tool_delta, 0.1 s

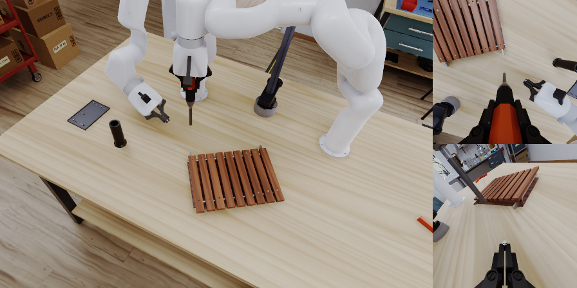R -146 813 774, 75 45 -48, -66 42 -63, 2. L -39 587 714, 0 100 1, -100 0 3, 30. Camera 887, 6 78 62, 100 -8 0

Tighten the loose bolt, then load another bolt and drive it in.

R517486539505512462498 L500500499500500500470
